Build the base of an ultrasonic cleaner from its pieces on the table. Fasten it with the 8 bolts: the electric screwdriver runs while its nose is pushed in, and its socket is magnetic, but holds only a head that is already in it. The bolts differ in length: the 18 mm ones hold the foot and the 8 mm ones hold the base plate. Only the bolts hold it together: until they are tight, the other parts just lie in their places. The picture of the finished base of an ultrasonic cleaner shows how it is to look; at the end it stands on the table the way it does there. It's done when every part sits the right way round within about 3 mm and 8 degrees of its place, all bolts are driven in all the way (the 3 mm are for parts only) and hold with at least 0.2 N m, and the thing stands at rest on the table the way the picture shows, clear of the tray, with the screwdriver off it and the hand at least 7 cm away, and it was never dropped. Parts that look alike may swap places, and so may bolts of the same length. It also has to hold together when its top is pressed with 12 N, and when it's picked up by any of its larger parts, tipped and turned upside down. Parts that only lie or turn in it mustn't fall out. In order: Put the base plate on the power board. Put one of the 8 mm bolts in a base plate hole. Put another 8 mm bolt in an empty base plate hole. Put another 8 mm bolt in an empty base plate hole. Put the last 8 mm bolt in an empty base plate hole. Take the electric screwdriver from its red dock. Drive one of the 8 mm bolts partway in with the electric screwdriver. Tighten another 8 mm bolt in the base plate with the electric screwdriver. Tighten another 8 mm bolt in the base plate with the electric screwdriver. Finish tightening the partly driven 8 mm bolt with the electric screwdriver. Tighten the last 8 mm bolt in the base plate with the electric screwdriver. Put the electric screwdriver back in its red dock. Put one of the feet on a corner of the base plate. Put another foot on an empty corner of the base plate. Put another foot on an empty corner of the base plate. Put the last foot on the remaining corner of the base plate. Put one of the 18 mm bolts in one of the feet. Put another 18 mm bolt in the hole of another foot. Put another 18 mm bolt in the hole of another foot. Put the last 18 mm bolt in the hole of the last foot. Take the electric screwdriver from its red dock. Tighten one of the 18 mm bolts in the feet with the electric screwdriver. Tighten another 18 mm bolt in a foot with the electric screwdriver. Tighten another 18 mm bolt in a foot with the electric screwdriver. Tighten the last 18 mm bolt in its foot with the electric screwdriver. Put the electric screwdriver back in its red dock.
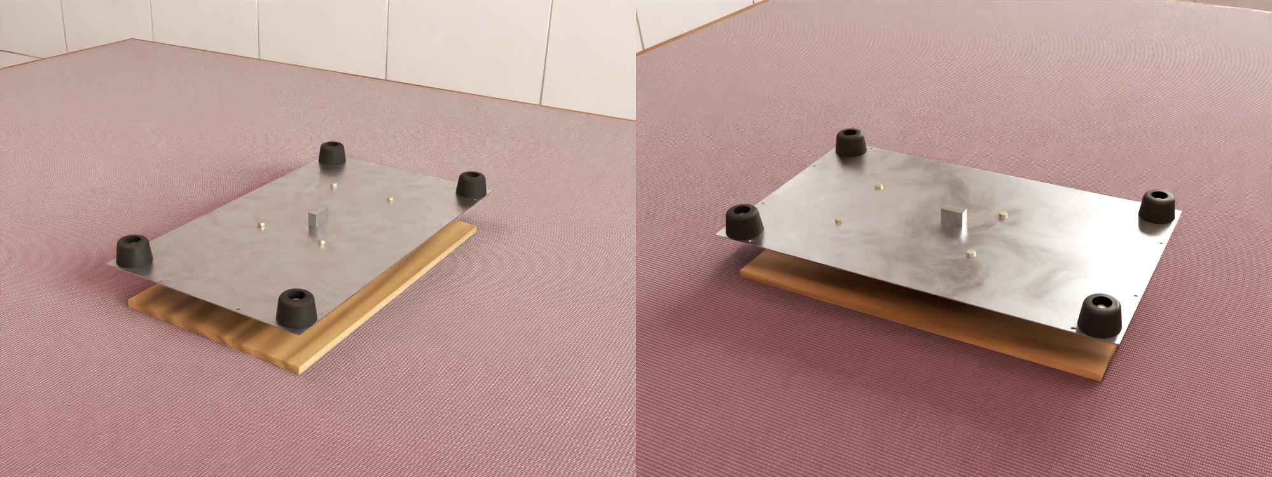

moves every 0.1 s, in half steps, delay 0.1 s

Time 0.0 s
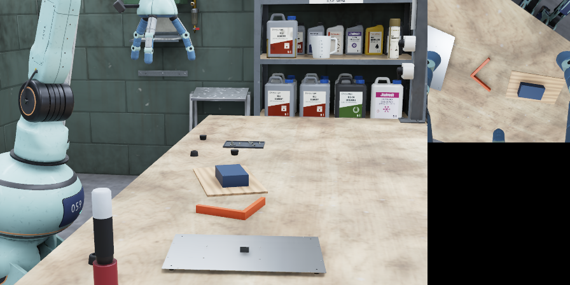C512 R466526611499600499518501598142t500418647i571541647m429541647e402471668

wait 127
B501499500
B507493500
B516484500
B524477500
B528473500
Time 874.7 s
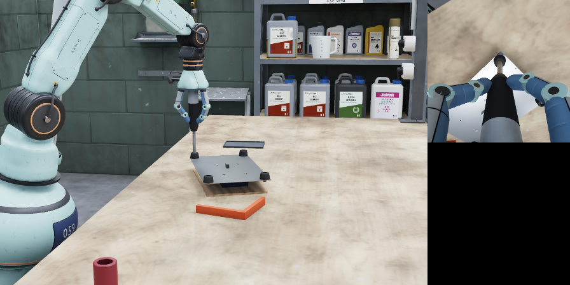C512 R482580707499600500591501541023t500482645i519508646m483511646e429481649

R500516502
hold
hold
R498518500
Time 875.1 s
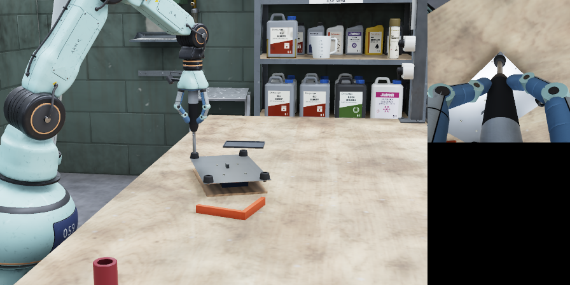C512 R482581707499600500591501541023t500482645i519508646m483511646e429482649

hold
hold
R500516500
hold
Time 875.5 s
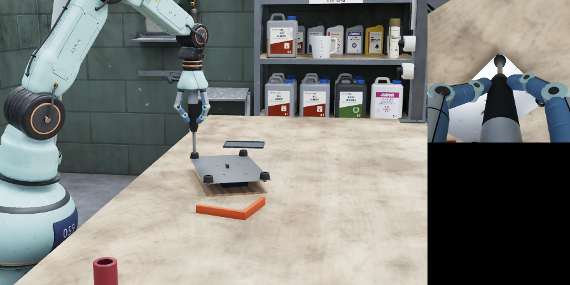C512 R482581707499600500591501541023t500482645i519508646m483511646e429481649

hold
hold
R500516502
hold
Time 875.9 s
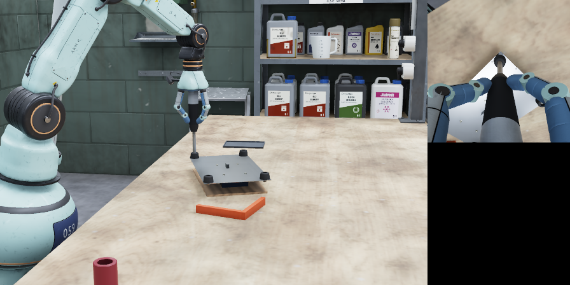C512 R482581707499600500591501541023t500482645i519508646m483511646e429482649

hold
hold
R498516502
hold
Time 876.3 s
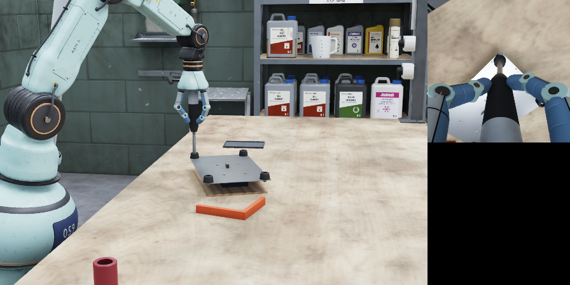C512 R482581707499600500591501541023t500482645i519508646m483511646e429482649

R500516500
hold
R500516500
hold
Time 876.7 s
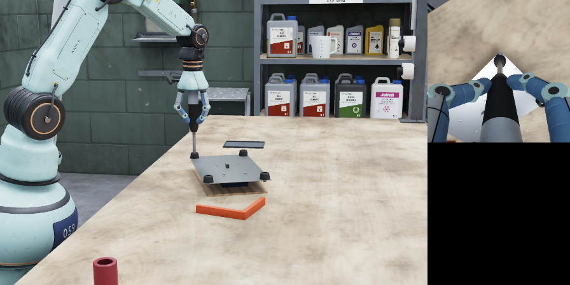C512 R482581707499600500591501541023t500482645i519508646m483511646e429482649

R498518500
hold
hold
hold
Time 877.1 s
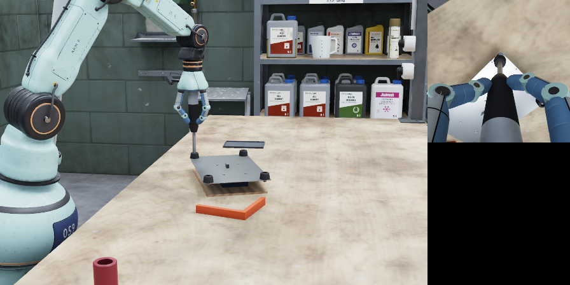C512 R482581707499600500591501541023t500482645i519508646m483511646e429482649

hold
R500518500
Rt500526484m532478474
hold
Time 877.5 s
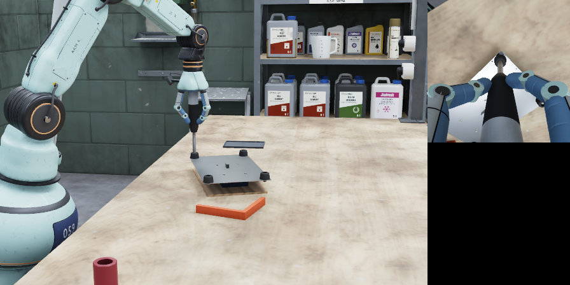C512 R482581707499600500591501542023t500482645i520507646m484512645e429482649

R500518502
hold
hold
R498520502
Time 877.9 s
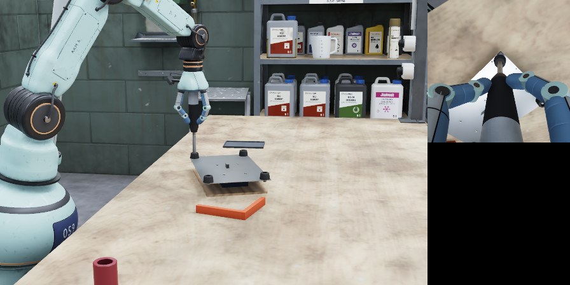C512 R483581707499600500591501542023t500482645i520507646m484512645e430482649

hold
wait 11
R498516502
R498510502
R498504502
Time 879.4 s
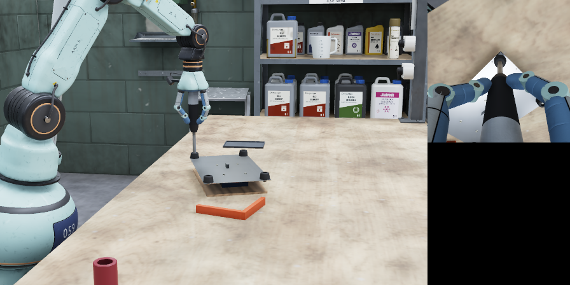C512 R482581707499600499591501541023t500482645i520507646m484512646e429482649

R498500502
R498498502
R498498502
R498498502
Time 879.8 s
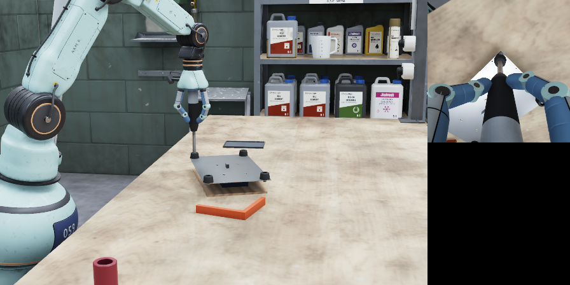C512 R482580707499600499591501541023t500482645i520507646m484512646e429481649

R498498502
hold
R498496502
R500494502
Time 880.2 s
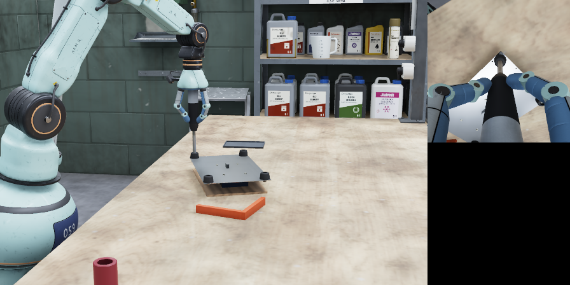C512 R482580707499600499591501542024t500482645i520507646m484512646e429481649

R500492500
R500490500
hold
hold
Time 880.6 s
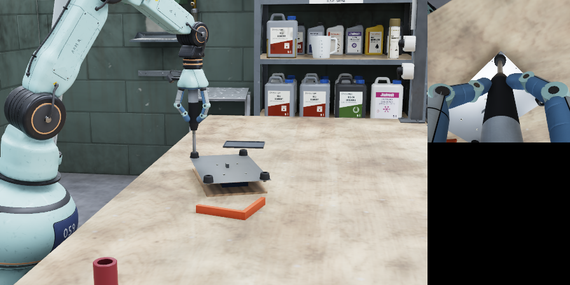C512 R483579707499600499591501542024t500482645i520507646m484512646e429481649

hold
hold
hold
hold
Rm533479473
hold
hold
hold
hold
hold
hold
Ri464483473
hold
R498494500
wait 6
R498500502
R498504502
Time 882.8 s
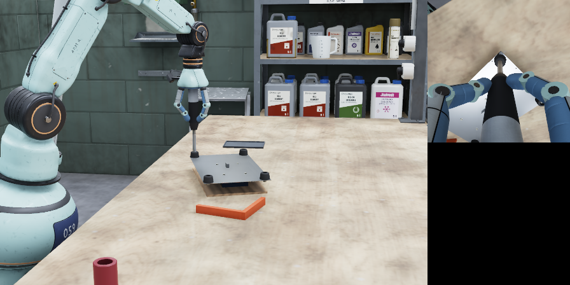C512 R482579707499600499591501542024t500482645i520507646m484512646e429481649

R498504500
R498506498
R498504494508500500500
R497504488512500499500
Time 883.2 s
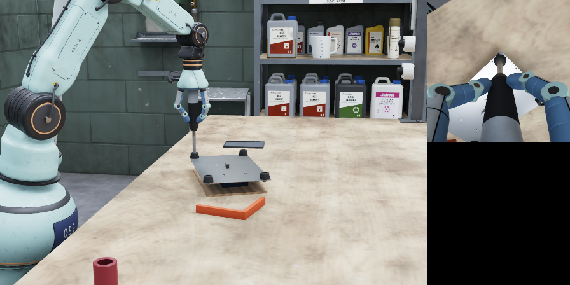C512 R482580707499600500591501542023t500482645i520507646m484512646e428481648

R497504484514500499500
R497504486514500499500
R498504492
hold
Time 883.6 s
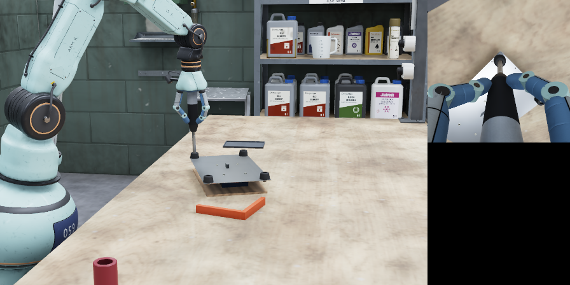C512 R482580704501600509591495542024t500482645i520507646m484512646e426478643

R500504508494500502500
R501502514490500502500
R503502516486500503500
R503502516486500505500
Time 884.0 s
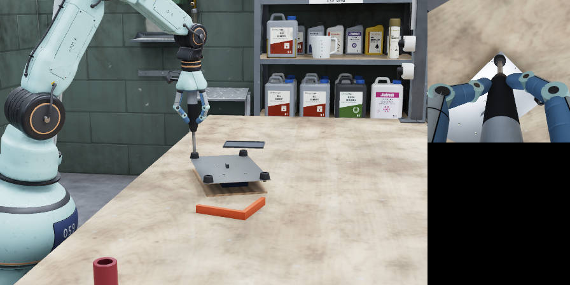C512 R482580706500600504591498542023t500482645i520507646m484512646e428480647

R503504516486500505500
R501504516488500503500
R501504516488500503500
R503504514488500503500
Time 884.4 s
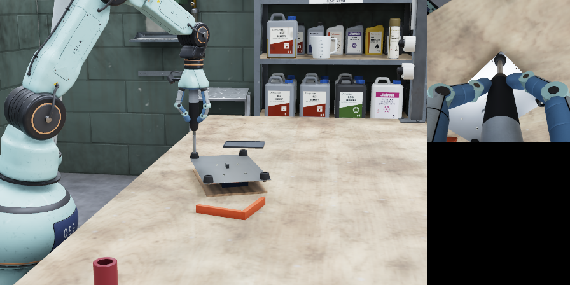C512 R483580709498600494591504542023t500482645i520507646m484512646e431484653

R502504508492500502500
hold
R498504494506500500500
R497502488512500497500
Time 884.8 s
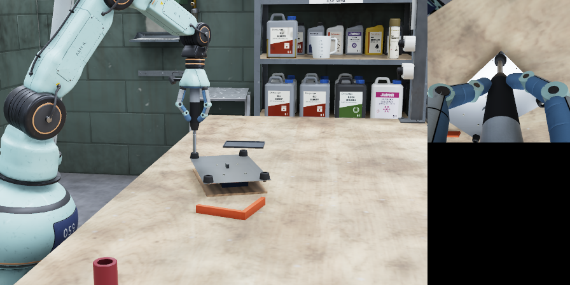C512 R483580710497599489591507541024t500482645i520507646m484512646e432485654

R495500484516502497500
R495500484514502497500
R498500492508500500500
R500498498
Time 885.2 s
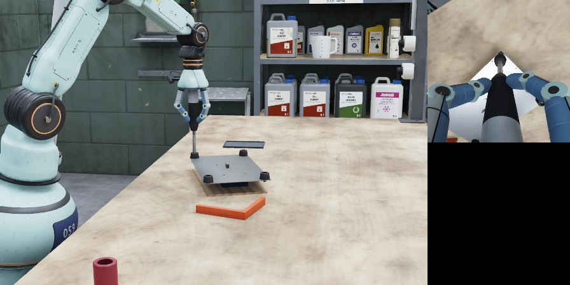C512 R482580707499600499591501541024t500482645i520507646m484512646e429481649

R500496502
R500494502
R500492500
hold
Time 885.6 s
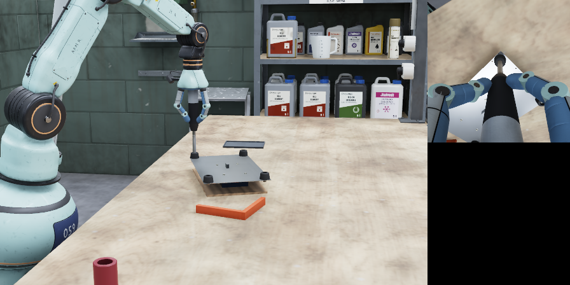C512 R482580707499600499591501541024t500482645i520507646m484512646e429481649

R500494500
hold
hold
hold
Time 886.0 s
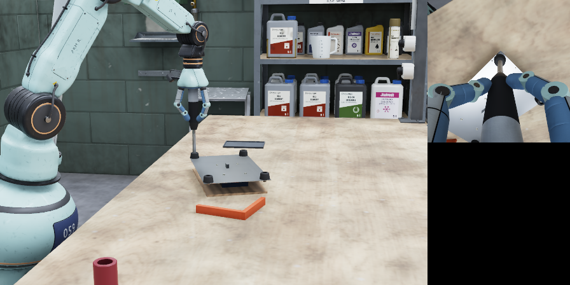C512 R482579707499600499591501541024t500482645i520507646m484512646e429481649

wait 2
R500502500
R500506500
R500506500
R500508498
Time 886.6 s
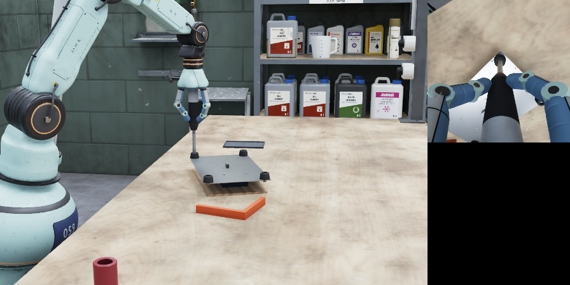C512 R482580707499600500591501541023t500482645i520507646m484512646e429481649

R506508498502500506500
R512506497503500512500
R516506497503500514500
R512506499503500514500
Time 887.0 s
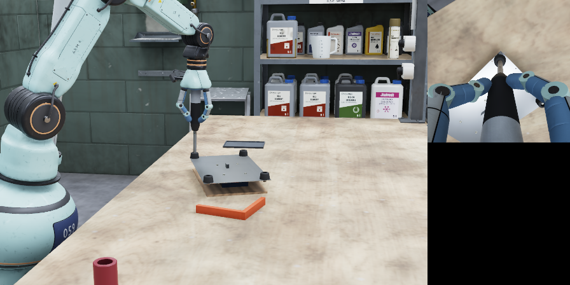C512 R485580707493600501591506542023t500482645i520507646m484512646e432483650

R506506500
hold
R492506502500500496500
R486504505498500490500
